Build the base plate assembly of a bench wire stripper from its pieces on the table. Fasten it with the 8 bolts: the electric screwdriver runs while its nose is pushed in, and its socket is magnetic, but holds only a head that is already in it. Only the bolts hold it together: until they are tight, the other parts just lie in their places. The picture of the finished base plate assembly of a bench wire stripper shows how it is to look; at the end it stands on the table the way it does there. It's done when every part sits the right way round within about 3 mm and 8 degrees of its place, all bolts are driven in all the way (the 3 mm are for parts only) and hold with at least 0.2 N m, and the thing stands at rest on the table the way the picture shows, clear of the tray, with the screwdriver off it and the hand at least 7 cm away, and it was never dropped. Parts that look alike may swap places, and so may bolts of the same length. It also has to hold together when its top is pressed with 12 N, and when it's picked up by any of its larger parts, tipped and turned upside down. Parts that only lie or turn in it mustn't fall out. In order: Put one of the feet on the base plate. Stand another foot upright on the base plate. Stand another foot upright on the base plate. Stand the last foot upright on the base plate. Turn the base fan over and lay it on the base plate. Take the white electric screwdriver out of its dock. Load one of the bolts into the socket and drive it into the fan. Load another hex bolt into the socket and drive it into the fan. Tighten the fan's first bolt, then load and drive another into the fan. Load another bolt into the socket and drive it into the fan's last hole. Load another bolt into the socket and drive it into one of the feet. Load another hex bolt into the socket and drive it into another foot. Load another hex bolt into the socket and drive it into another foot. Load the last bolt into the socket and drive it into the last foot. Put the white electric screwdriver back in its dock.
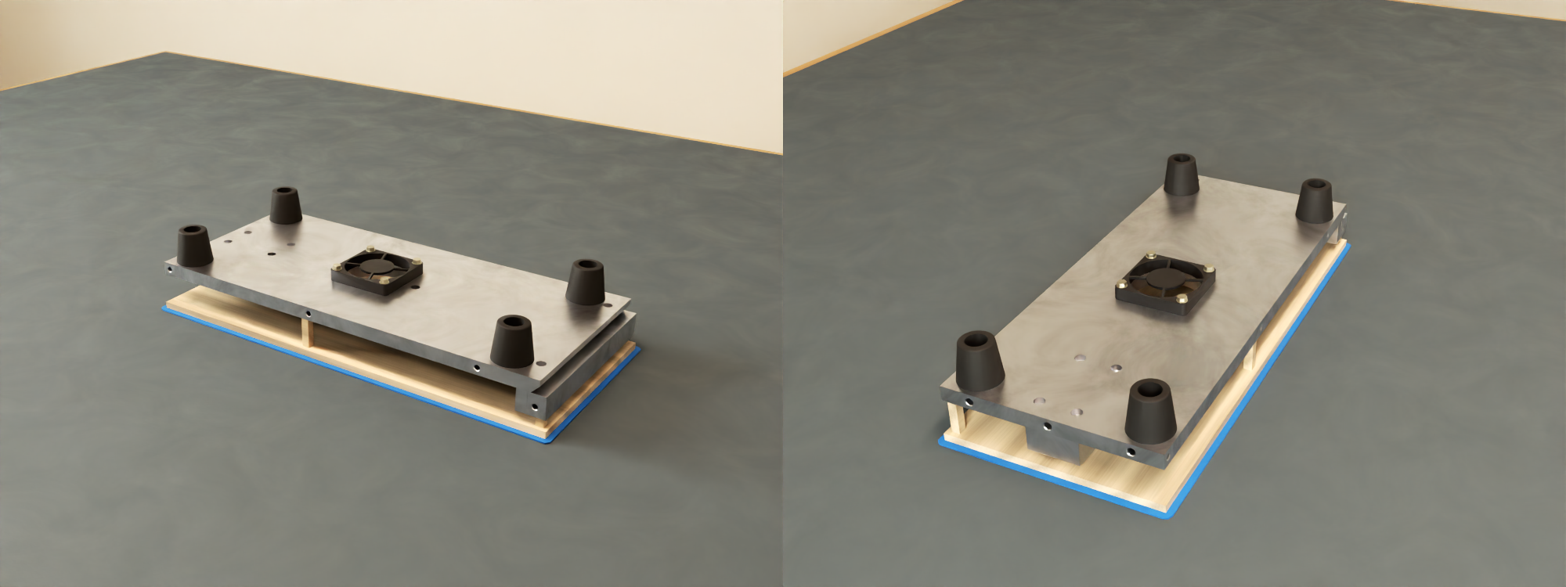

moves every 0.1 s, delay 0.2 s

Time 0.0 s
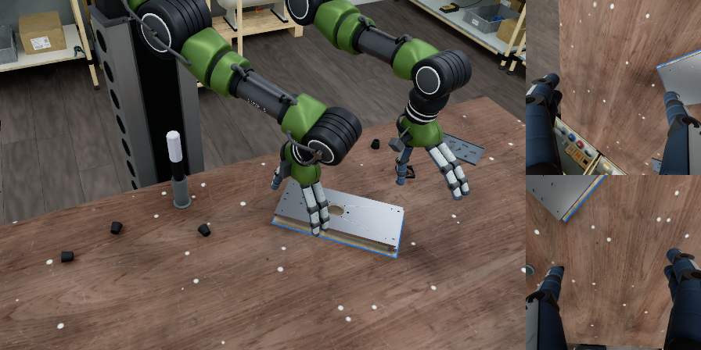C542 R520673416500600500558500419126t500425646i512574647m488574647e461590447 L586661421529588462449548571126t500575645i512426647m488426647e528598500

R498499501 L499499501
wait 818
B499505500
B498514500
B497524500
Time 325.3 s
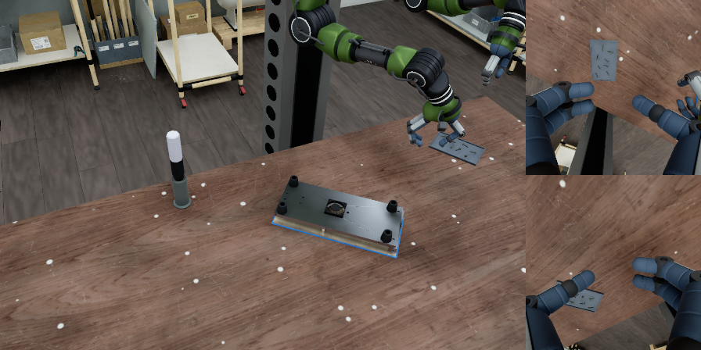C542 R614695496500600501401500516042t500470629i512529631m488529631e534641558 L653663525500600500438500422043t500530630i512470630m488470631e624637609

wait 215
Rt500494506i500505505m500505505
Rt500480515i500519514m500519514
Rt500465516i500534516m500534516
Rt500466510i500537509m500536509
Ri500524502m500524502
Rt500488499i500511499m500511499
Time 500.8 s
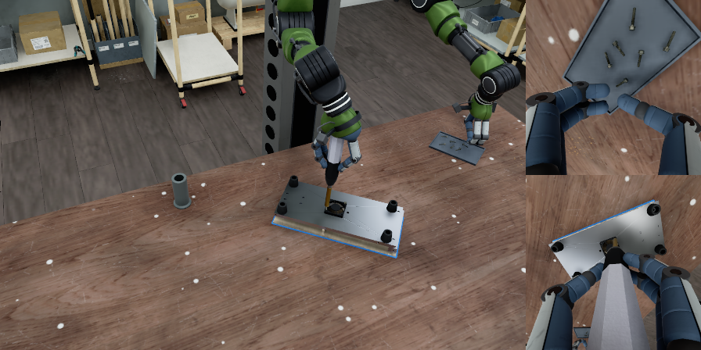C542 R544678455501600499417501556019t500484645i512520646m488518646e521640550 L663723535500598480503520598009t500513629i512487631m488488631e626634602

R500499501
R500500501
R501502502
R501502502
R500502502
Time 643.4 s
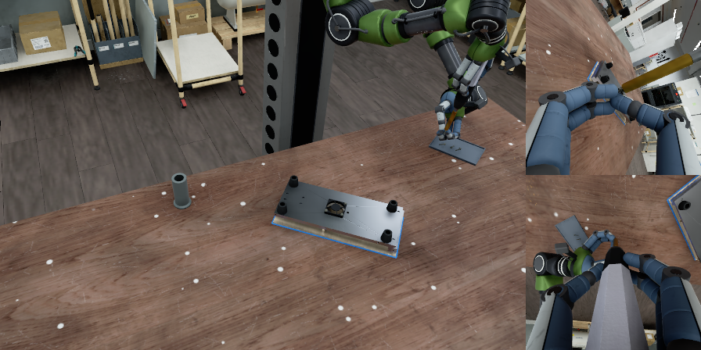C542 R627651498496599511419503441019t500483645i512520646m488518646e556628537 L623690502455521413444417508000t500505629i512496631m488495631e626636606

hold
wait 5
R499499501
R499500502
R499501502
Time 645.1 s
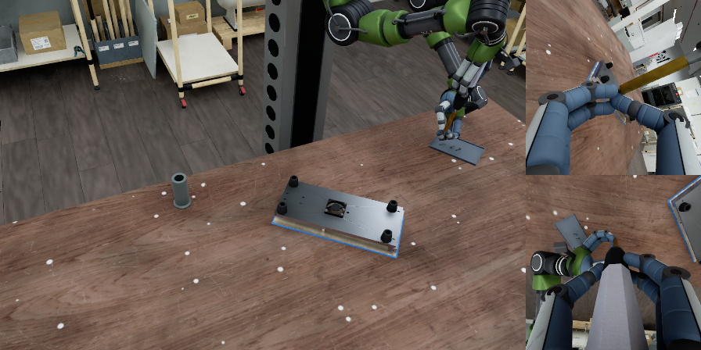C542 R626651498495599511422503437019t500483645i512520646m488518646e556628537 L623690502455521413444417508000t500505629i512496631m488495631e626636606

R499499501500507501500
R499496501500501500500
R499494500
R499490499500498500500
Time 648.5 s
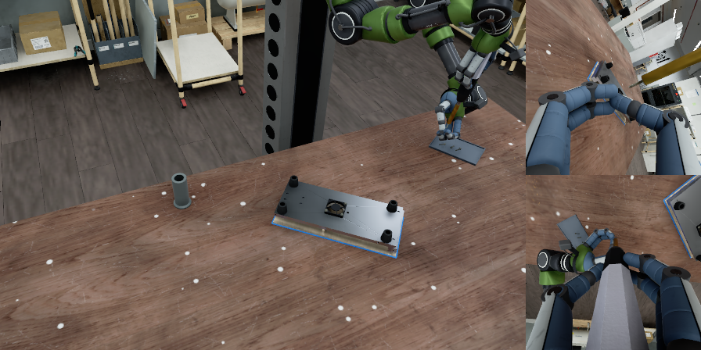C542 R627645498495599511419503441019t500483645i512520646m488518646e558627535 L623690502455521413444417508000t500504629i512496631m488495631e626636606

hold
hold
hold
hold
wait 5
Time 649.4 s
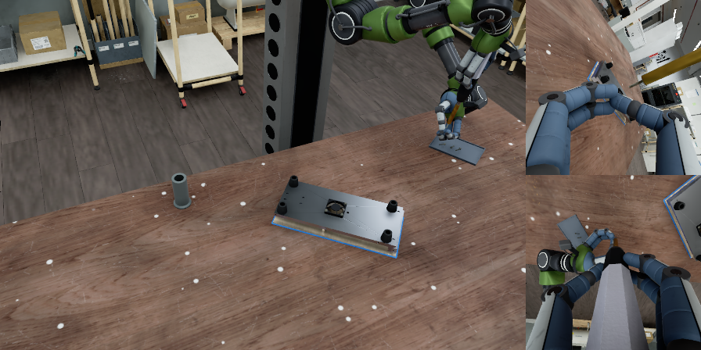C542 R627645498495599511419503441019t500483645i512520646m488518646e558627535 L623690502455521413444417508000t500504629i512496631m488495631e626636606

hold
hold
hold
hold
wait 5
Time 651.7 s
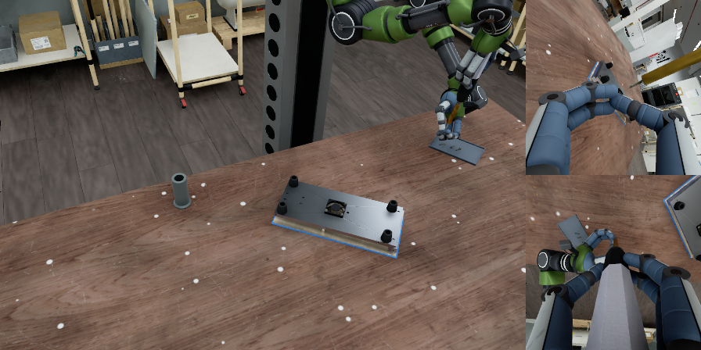C542 R627645498495599511419503441019t500483645i512520646m488518646e558627535 L623690502455521413444417508000t500504629i512496631m488495631e626636606

hold
hold
hold
hold
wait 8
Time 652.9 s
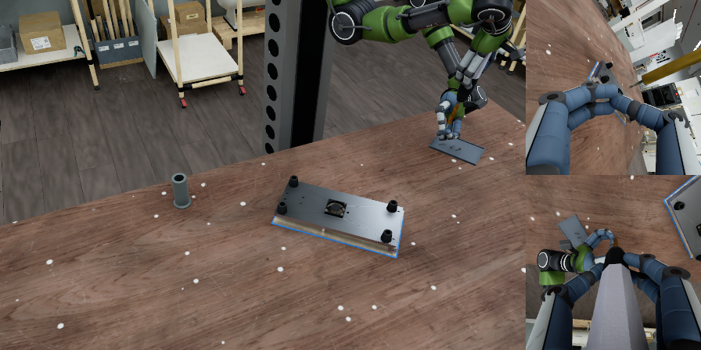C542 R627645498495599511419503441019t500483645i512520646m488518646e558627535 L623690502455521413444417508000t500504629i512496631m488495631e626636606

hold
hold
hold
hold
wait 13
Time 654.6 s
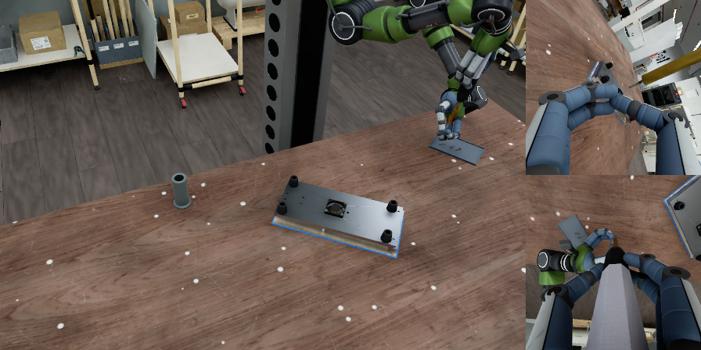C542 R627645498495599511419503441019t500483645i512520646m488518646e558627535 L623690502455521413444417508000t500504629i512496631m488495631e626636606

hold
hold
hold
hold
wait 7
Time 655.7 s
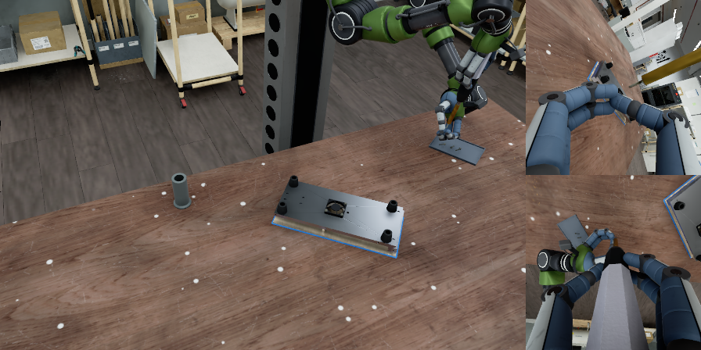C542 R627645498495599511419503441019t500483645i512520646m488518646e558627535 L623690502455521413444417508000t500504629i512496631m488495631e626636606

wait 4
Lt500502500i500499500m500500499
Lt500505500i500496500m500496500
Lt500508500i500492500m500493500
Lt500508500m500493500
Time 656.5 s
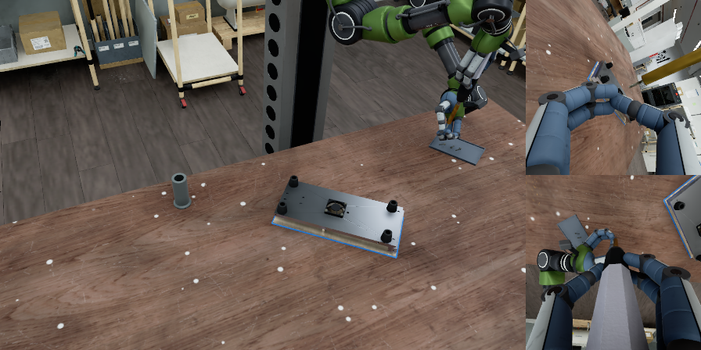C542 R627645498495599511419503441019t500483645i512520646m488518646e558627535 L623690502455521413444417508000t500506629i512495631m488494630e626636606

Lt500505500i500495500
hold
hold
hold
R491500498499502500500 L502499506
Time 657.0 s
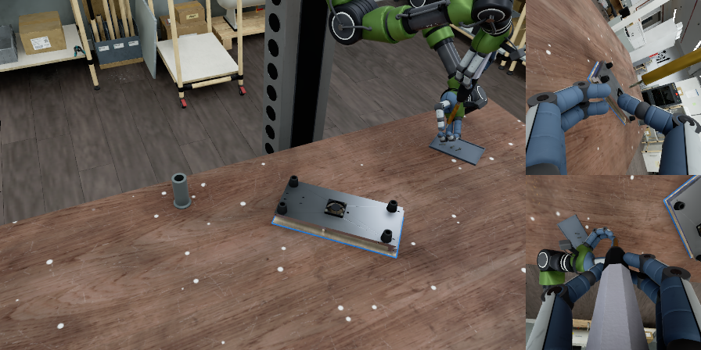C542 R627645498495599511419503441019t500483645i512520646m488518646e558627535 L623690502455521413444417508009t500514629i512488631m488488631e626636606

R480501493499505500500 L506498512
R465506487498509499500 L510498519502501498500
R452511483498512499500 L512500522506502494500
R443516480498514499500 L514505522512503488500
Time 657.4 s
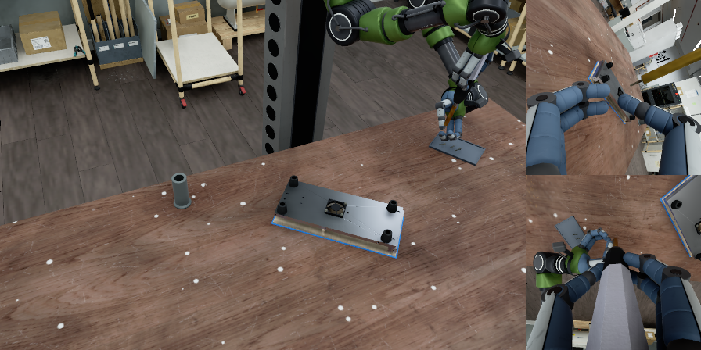C542 R622646495496599510417503445019t500483645i512520646m488518646e554629536 L625690505455522413444418508009t500514629i512488631m488488631e625637609

R440518479498515500500 L516512522517505482500
R440518478497515500500 L518517522521506478500
R440518478497515500500 L519519523524506476500
R441518478497515500500 L520520523525506475500
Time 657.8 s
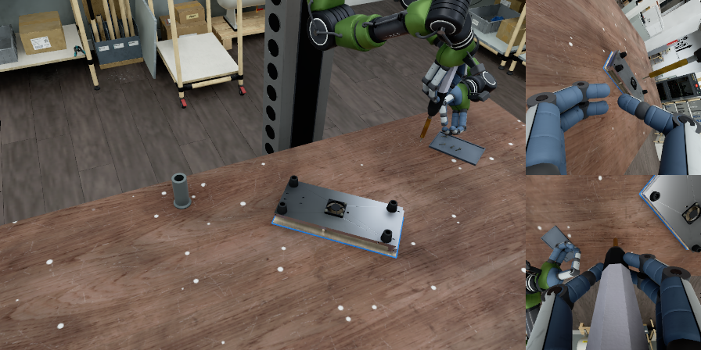C542 R603652488499600509409502459019t500483645i512520646m488518646e542634540 L630694512457544421431428498009t500514629i512488631m488487631e622640618

R440518478497515500500 L521520522525506475500
R440518478497515501500 L521521522525507475500
R440517477497515501500 L520521522525507475500
R440518477497515500500 L520521522525507475500
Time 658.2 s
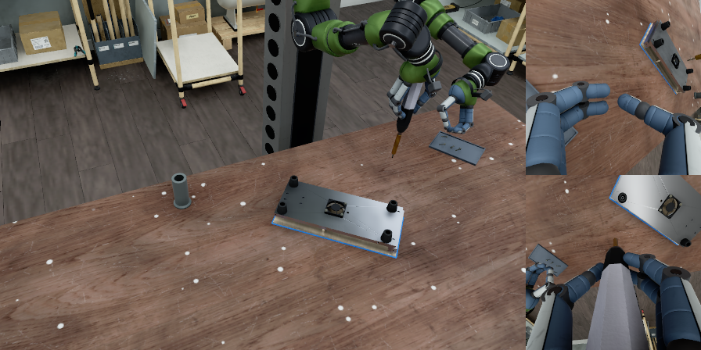C542 R585658480501600506404502474019t500483645i512520646m488518646e534637543 L636701519467572439415449487009t500514629i512488631m488487631e621641621

R440519477497515500500 L520522522525507475500
R441519478497515500500 L520522522525507475500
R441519478497515500500 L518522523525507475500
R449520481498513500500 L518522523525507475500
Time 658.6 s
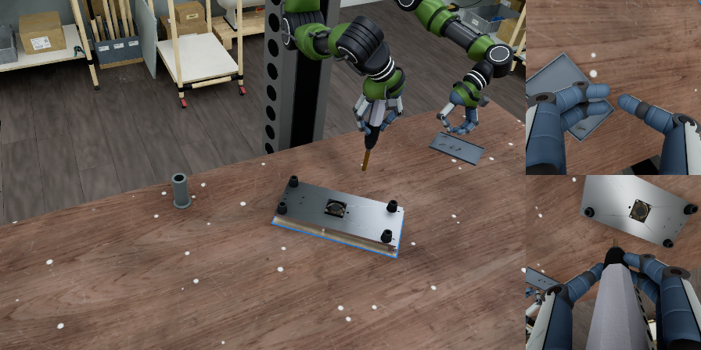C542 R563665471502600502400502493019t500484645i512520646m488518646e525640548 L644710528489594468403483484009t500514629i512488631m488487631e621640619

R460523486498510501500 L518522523525507475500
R475521492499506501500 L515522519520505479500
R488515497 L510523514513504486500
R496508500m500477490 L506518508507502492500
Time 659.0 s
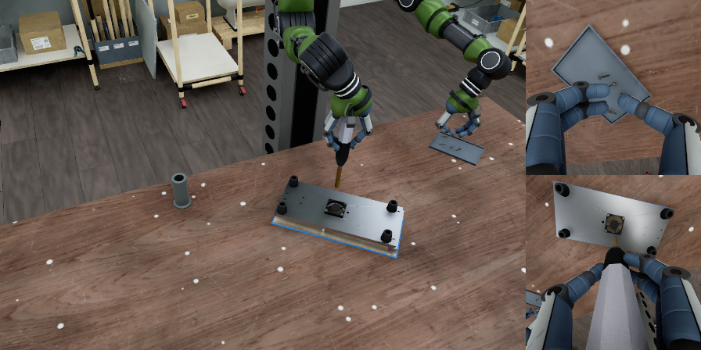C542 R548673465502600500400502506019t500484645i512520646m488518646e522640549 L650718536515599496401514491009t500514629i512488631m488487631e621639614

R499504501
R499503502 L501504502
R500502502
R500501502
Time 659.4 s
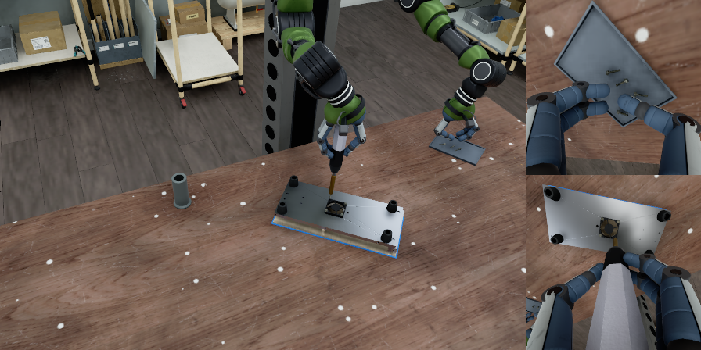C542 R547676464502600500400502507019t500483645i512520646m488518646e521640550 L652723538521598502402521494009t500514629i512488631m488487631e621639612

hold
hold
hold
hold
hold
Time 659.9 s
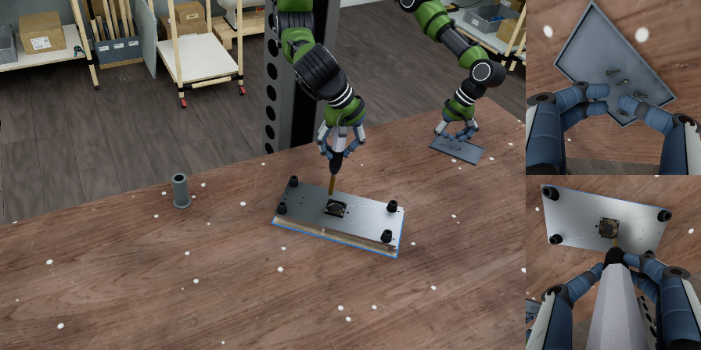C542 R547677464502600500400502507019t500483645i512520646m488518646e521640550 L652723537521598502402521494009t500514629i512488631m488487631e621639612

hold
hold
hold
hold
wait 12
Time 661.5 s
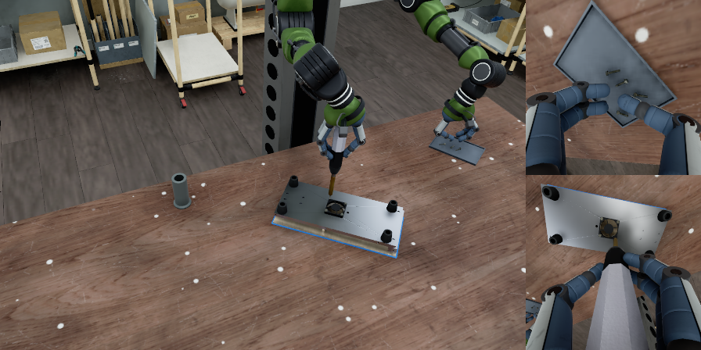C542 R547677464502600500400502507019t500483645i512520646m488518646e521640550 L652723537521598502402521494009t500514629i512488631m488487631e621639612

hold
hold
hold
hold
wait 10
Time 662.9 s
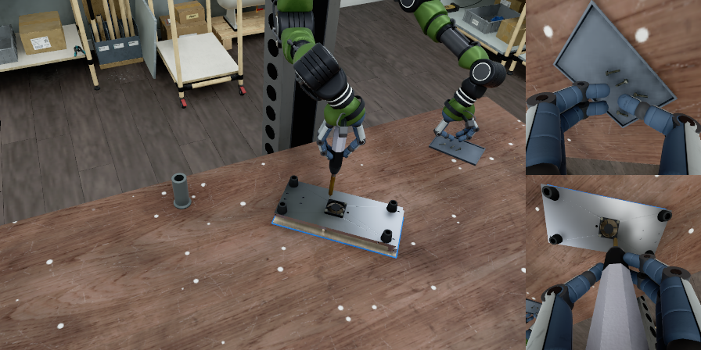C542 R547677464502600500400502507019t500483645i512520646m488518646e521640550 L652723537521598502402521494009t500514629i512488631m488487631e621639612

hold
hold
hold
hold
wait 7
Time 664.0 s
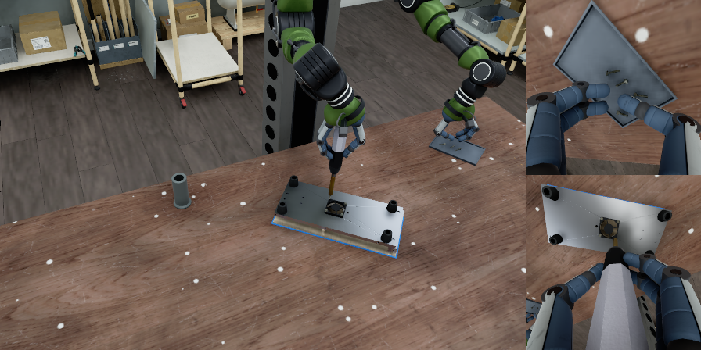C542 R547677464502600500400502507019t500483645i512520646m488518646e521640550 L652723537521598502402521494009t500514629i512488631m488487631e621639612

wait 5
R500499501
R501501501
hold
hold
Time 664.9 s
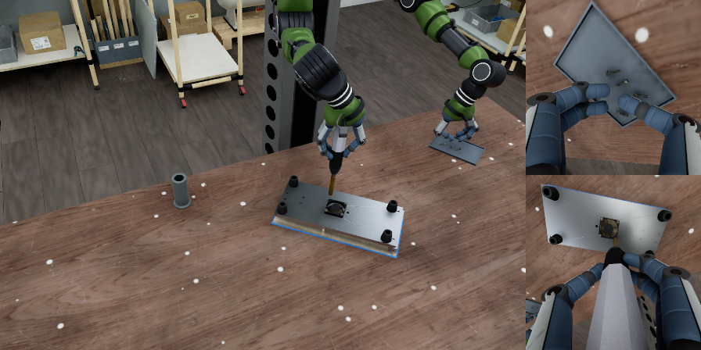C542 R547677464502600500400502507019t500484645i512520646m488518646e521640550 L652723537521598502402521494009t500514629i512488631m488487631e621639612

R500498502
hold
hold
hold
hold
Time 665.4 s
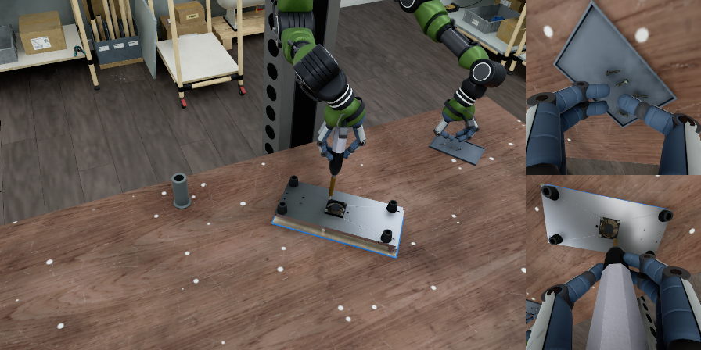C542 R548678464502600500400502507019t500483645i512520646m488518646e521640550 L652723537521598502402521494009t500514629i512488631m488487631e621639612

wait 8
R500499501
R500500501
R500501501
R500502502
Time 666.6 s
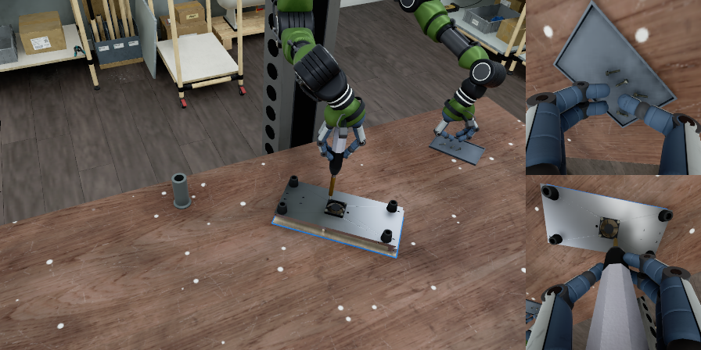C542 R548678464502600500400502507019t500483645i512520646m488518646e521640550 L652723537521598502402521494009t500514629i512488631m488487631e621639612

R500502502
R500503502
R500502501
R500503501
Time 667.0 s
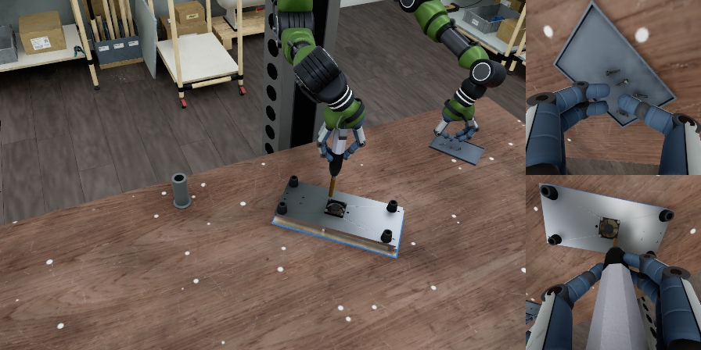C542 R548679465502600500400502507019t500483645i512520646m488518646e521640550 L652723537521598502402521494009t500514629i512488631m488487631e621639612

R500504501
hold
hold
hold
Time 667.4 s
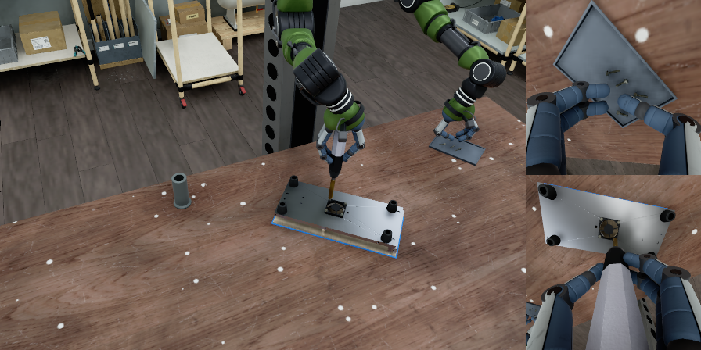C542 R548681464502600500400502507019t500484645i512520646m488518646e521640551 L652723537521598502402521494009t500514629i512488631m488487631e621638612

hold
hold
hold
hold
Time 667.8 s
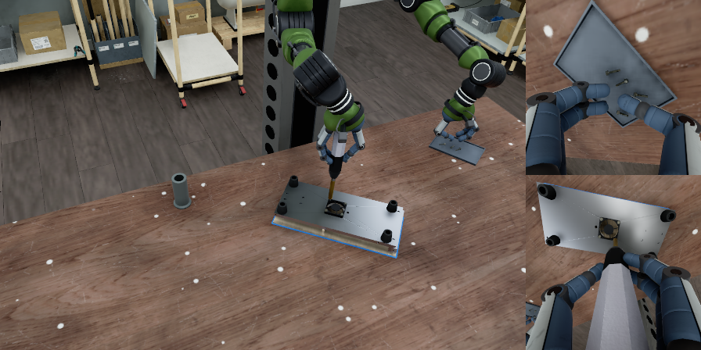C542 R548681464502600500400502507019t500484645i512520646m488518646e521640550 L652723537521598502402521494009t500514629i512488631m488487631e621638612

hold
hold
hold
hold
hold
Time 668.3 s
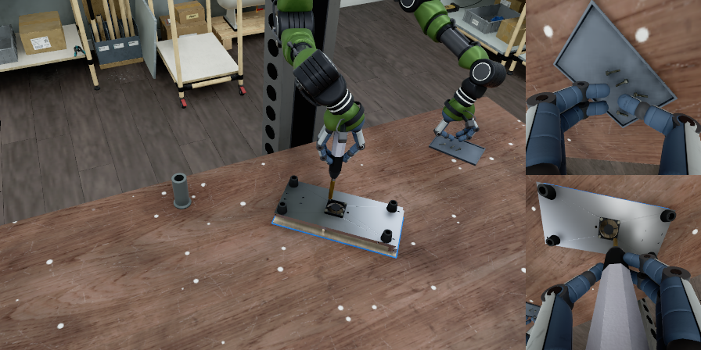C542 R548681464502600500400502507019t500484645i512520646m488518646e521640550 L652723537521598502402521494009t500514629i512488631m488487631e621638612

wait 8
R500500501
R500502501
R500503501
hold
hold
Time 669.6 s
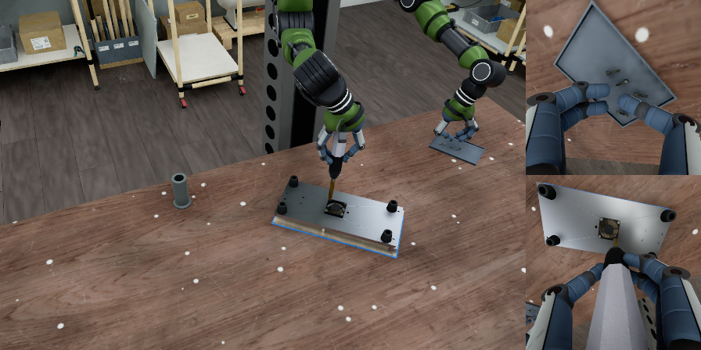C542 R548681464502600500400502507019t500484645i512520646m488518646e521640551 L652723537521598502402521494009t500514629i512488631m488487631e621638612

hold
hold
hold
hold
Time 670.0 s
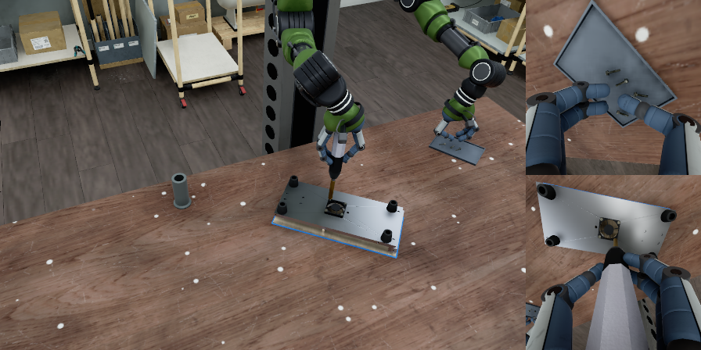C542 R548681464502600500400502507019t500484645i512520646m488518646e521640550 L652723537521598502402521494009t500514629i512488631m488487631e621638612

R499502501
R499503501
hold
R500503501 L499501501t500499500i500501500m500501500
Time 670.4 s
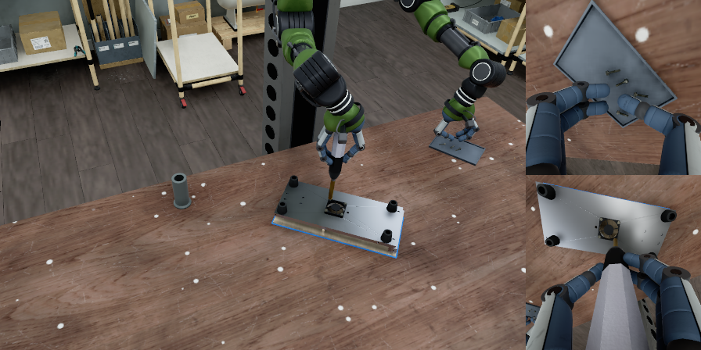C542 R548681464502600500400502507019t500484645i512520646m488518646e521640550 L652723537521598502402521494009t500514629i512488631m488487631e621638612

R500503501 L499505501t500497498i500502499m500502499
R500504502 L498509501t500495497i500504498m500504498
L499511501t500494497i500505498m500504498
L499511502
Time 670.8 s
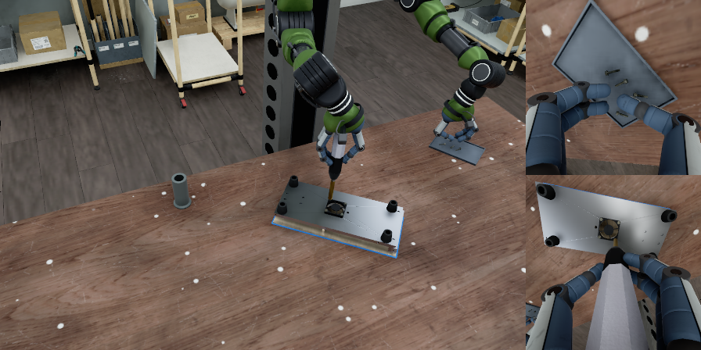C542 R548682464502600500400502507019t500484645i512520646m488518646e521640550 L651724538521598502402521494005t500511628i512489630m488489630e621638611

R499503501 L500509502t500497499i500503499m500503499
R499504501 L500508502t500503503i500498502m500499502
L500506501
L499506501t500498503i500503502m500503502
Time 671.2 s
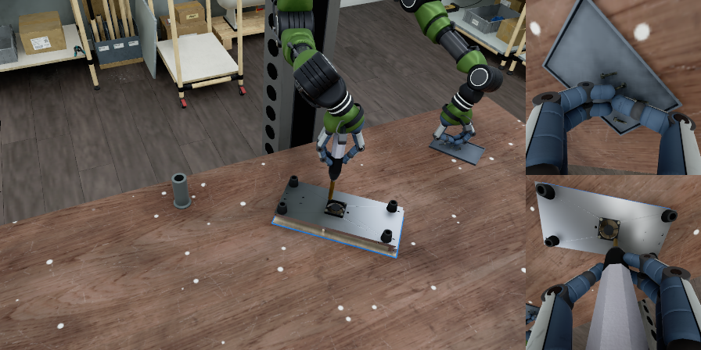C542 R548682464502600500400502507019t500484645i512520646m488518646e521640551 L651728538521598502402521494000t500507627i512493629m488492629e621638610

L499504500
R500504501 L499504501t500501501i500501500m500501500
L500504501t500499500i500502499m500502499
R500504501 Lt500497499i500504498m500504498
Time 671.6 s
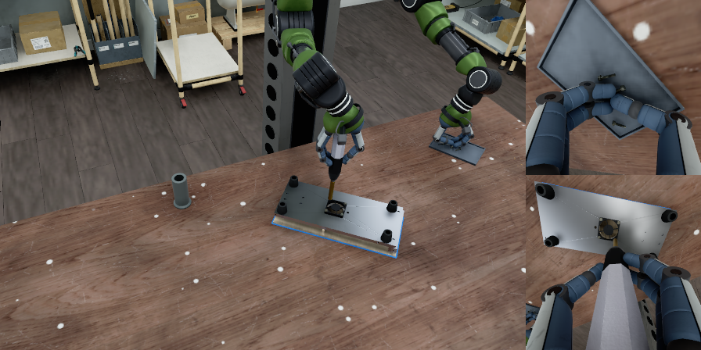C542 R547682464502600500400502507019t500484645i512520646m488518646e521640551 L651729538521598502402521494000t500505628i512494631m488494631e622638610

R500504501 Lt500496498i500505497m500506497
hold
Lt500499500i500502499m500502499
L499501502t500500501i500501500m500501500
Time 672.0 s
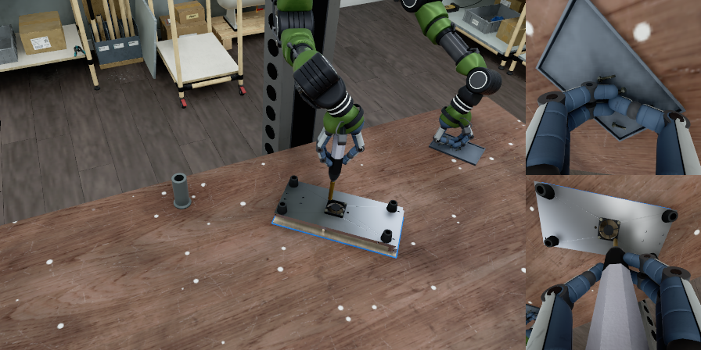C542 R548682464502600500400502507019t500484645i512520646m488518646e521640551 L651729538521598501402521494000t500503627i512496629m488496629e622638609

R500504501 L499499501
L500496501
L500493501
L500490501m500502499
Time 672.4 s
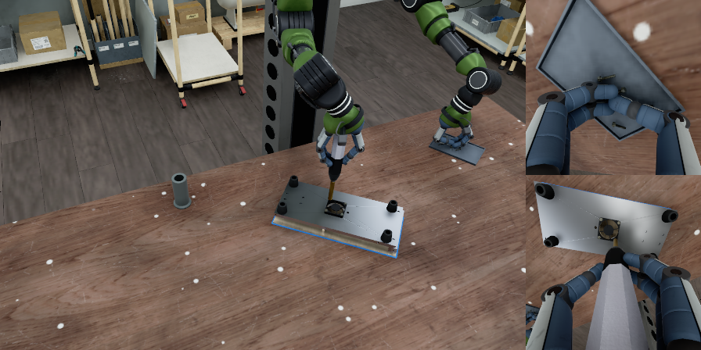C542 R548683464502600500400502507019t500484645i512520646m488518646e521640551 L651729538521598502402521494000t500504627i512496630m488495630e622638610

L499489501t500499500i500502499
R499504502 L499489501
L499491501
L500494500
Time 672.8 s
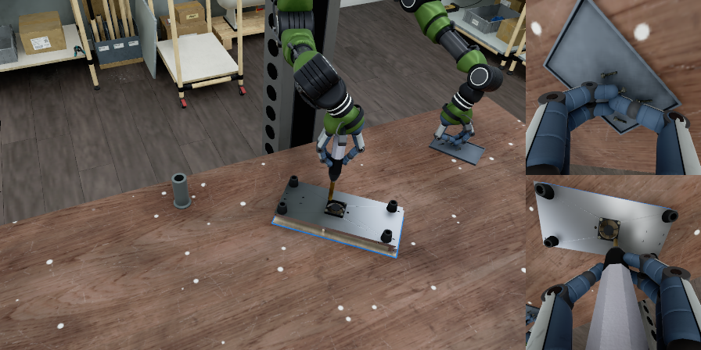C542 R548683464502600500400502507019t500484645i512520646m488518646e521640551 L651726538521598502402521494000t500504628i512496630m488495630e621638611

L500496500
hold
R499504501
hold
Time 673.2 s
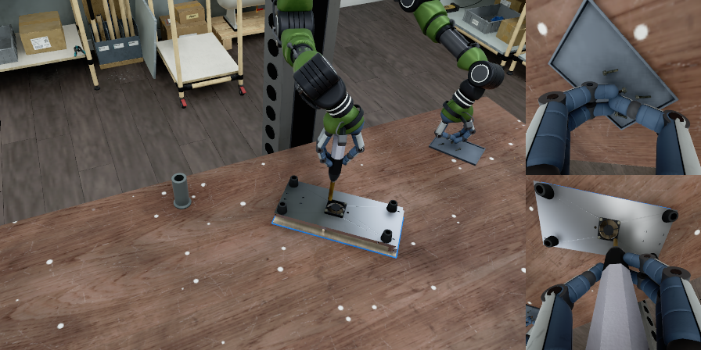C542 R548683464502600500400502507019t500484645i512520646m488518646e521641551 L651724538521598502402521494000t500504628i512496630m488495630e621638612

hold
R500504501
hold
hold
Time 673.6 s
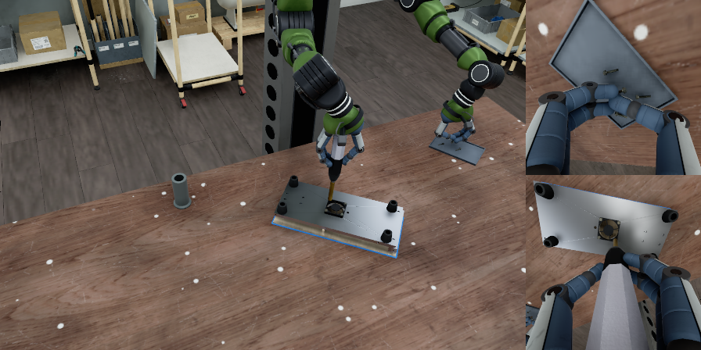C542 R548683464502600500400502507019t500484645i512520646m488518646e521641551 L651724538521598502402521494000t500504628i512496630m488495630e621638612

hold
R499504501
hold
hold
